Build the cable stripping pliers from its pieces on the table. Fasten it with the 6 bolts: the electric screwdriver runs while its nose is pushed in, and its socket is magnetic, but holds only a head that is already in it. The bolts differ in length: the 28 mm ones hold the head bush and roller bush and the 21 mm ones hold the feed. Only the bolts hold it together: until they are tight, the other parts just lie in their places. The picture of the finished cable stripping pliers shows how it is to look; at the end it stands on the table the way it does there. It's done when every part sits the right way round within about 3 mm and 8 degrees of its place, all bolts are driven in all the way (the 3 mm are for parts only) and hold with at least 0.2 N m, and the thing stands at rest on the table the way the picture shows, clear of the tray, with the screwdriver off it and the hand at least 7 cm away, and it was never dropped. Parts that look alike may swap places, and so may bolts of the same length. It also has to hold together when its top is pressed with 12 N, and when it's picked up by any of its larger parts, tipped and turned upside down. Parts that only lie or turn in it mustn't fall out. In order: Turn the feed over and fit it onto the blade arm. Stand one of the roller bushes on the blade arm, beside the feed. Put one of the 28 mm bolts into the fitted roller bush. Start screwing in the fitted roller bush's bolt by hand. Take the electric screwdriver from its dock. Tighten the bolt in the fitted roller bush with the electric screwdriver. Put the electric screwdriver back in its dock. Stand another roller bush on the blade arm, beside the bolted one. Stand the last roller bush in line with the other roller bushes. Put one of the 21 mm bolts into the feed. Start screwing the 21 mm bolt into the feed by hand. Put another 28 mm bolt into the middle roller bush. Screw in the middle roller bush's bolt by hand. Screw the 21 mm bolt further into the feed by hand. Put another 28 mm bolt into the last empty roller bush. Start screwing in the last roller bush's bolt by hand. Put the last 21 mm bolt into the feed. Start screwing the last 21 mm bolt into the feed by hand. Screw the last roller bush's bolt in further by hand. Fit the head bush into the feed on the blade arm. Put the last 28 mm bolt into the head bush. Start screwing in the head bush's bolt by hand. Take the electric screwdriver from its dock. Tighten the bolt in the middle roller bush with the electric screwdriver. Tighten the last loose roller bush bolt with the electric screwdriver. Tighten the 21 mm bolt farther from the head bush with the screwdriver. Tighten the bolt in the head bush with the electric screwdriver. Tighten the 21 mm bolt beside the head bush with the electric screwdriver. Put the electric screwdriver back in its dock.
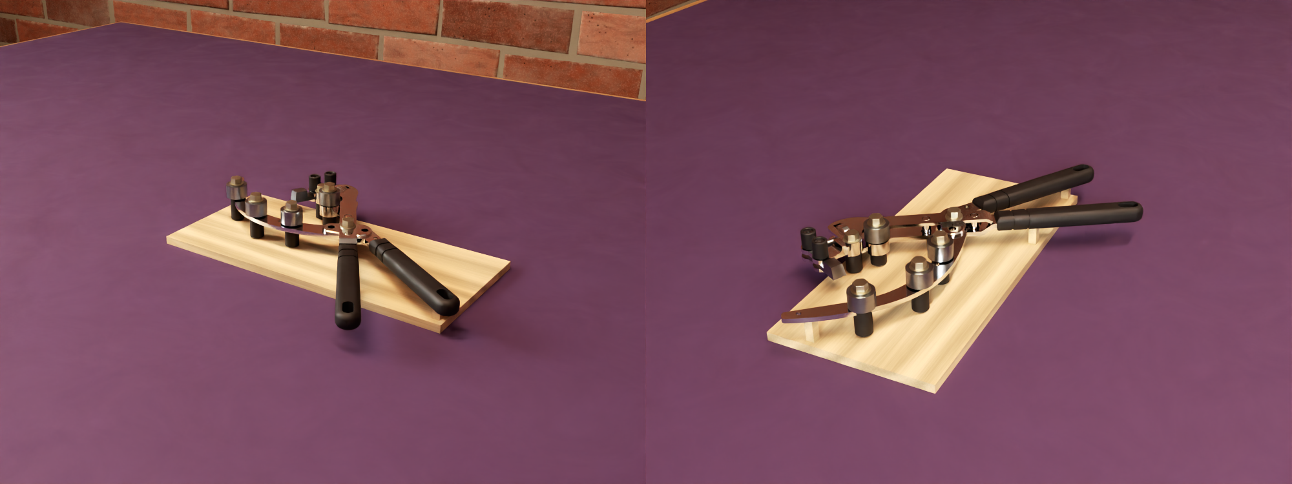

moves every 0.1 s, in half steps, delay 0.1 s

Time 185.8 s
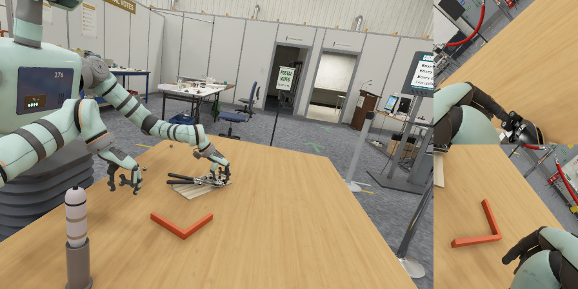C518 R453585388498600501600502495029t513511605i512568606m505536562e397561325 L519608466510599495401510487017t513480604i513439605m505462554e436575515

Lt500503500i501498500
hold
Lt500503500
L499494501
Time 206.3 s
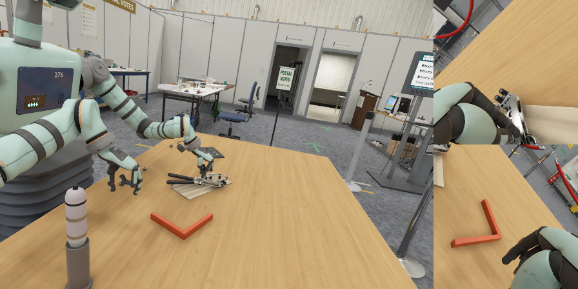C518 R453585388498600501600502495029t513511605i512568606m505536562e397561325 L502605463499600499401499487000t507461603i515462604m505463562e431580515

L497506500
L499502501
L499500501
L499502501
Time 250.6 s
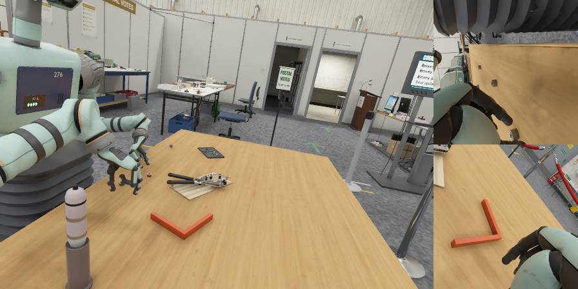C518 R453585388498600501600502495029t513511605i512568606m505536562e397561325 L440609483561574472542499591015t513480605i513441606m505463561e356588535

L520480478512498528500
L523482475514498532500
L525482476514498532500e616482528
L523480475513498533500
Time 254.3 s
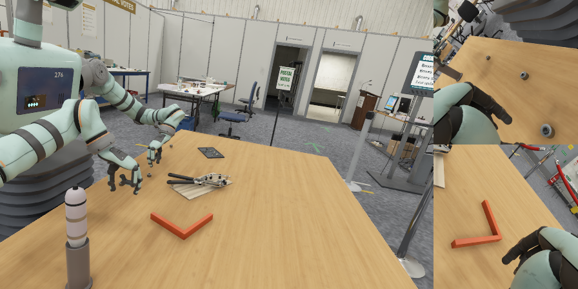C518 R453585388498600501600502495029t513511605i512568606m505536562e397561325 L453601469504600499538500593017t513481604i513440606m505463562e417573544

L485510505488500469500e433542498
L485510505487500467500
L483512503486500465500
L485514502486500465500
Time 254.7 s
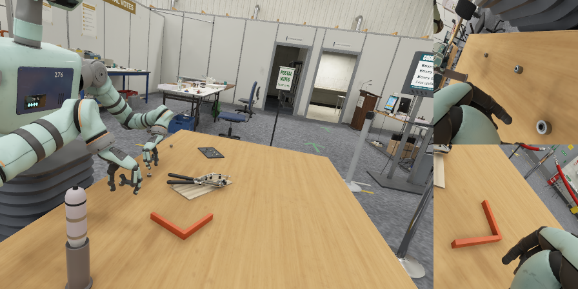C518 R453585388498600501600502495029t513511605i512568606m505536562e397561325 L451604470530594487538500593017t513481604i513440606m505463562e398583544

L486514503487500467500
L485514505487500467500e408536469
L485514505487500467500
L486514503487500467500
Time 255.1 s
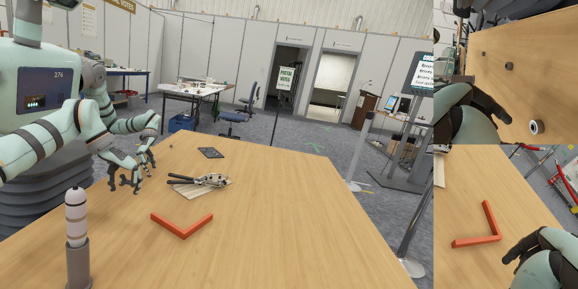C518 R453585388498600501600502495029t513511605i512568606m505536562e397561325 L448607470553582478538500593017t513481604i513440606m505463562e377591538

L489516503489500474500
L492518503494498480500
L496520502497498489500
L496518499e484506482
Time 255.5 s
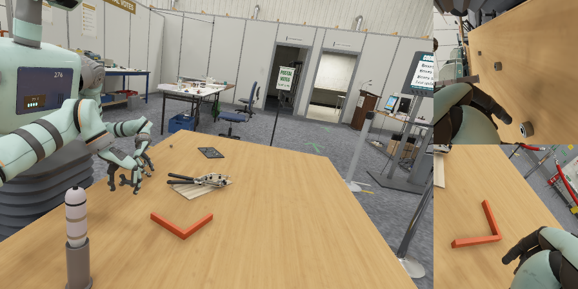C518 R453585388498600501600502495029t513511605i512568606m505536562e397561325 L447611471565572474537499593017t513481604i513440606m505463562e366593532

L499512499
L500506500
hold
hold
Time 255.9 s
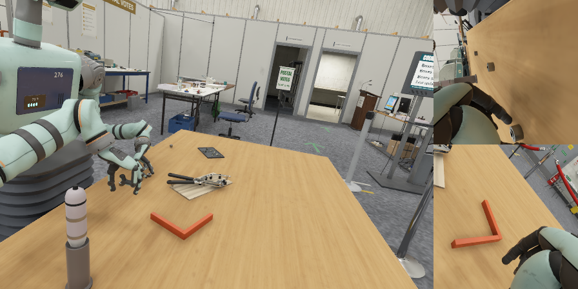C518 R453585388498600501600502495029t513511605i512568606m505536562e397561325 L447613471565571474537500593017t513481604i513440606m505463562e364594530

L497498500
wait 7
Lt500494500i500506500
hold
Li500507500
Lt500496500i500507500
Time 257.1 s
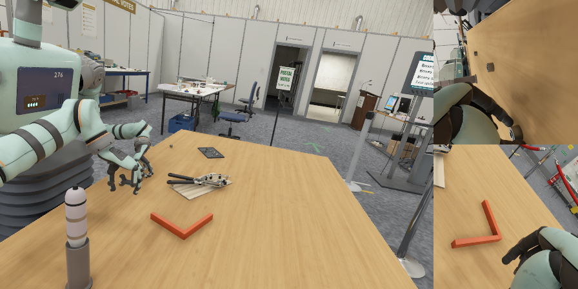C518 R453585388498600501600502495029t513511605i512568606m505536562e397561325 L447613471565571474537500593009t513476605i513446606m505463562e364594530

Lt500496500i501507500
Lt500496500i501507500
Lt500497499i501505498
Lt501495498i501507497m500500497
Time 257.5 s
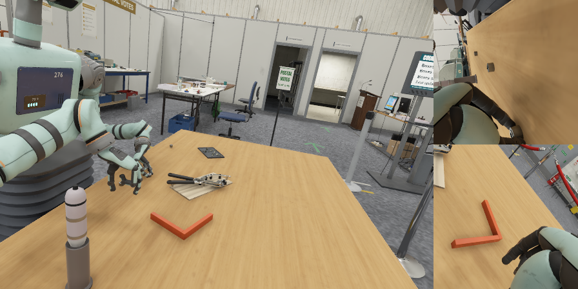C518 R453585388498600501600502495029t513511605i512568606m505536562e397561325 L447613471565571474537500593006t513475605i513450607m505463562e363594530

hold
Lt501494498i501505498
Lm500500497
hold
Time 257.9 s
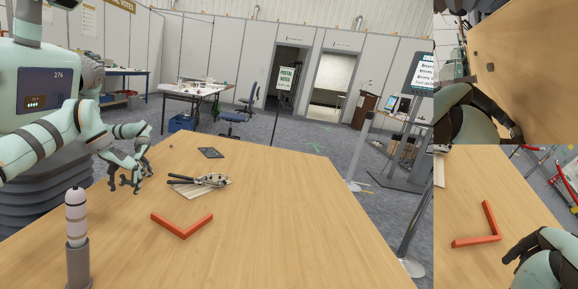C518 R453585388498600501600502495029t513511605i512568606m505536562e397561325 L447614471565571474537500593006t513475604i514450605m505463560e364594530

Li500505499m500500497
hold
Lm500500498
hold
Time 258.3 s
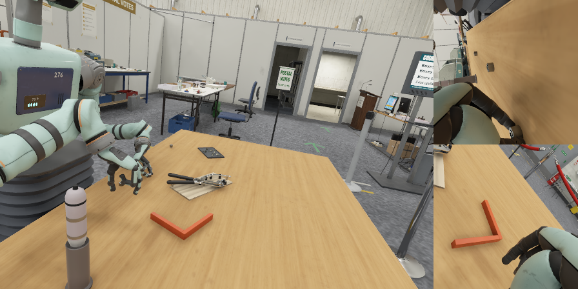C518 R453585388498600501600502495029t513511605i512568606m505536562e397561325 L447614471565571474537500593006t513475604i513450606m506463556e364594530

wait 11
L500496500i501506498
L500492500
L499488499501500501500t500495499
L500484500503500506500
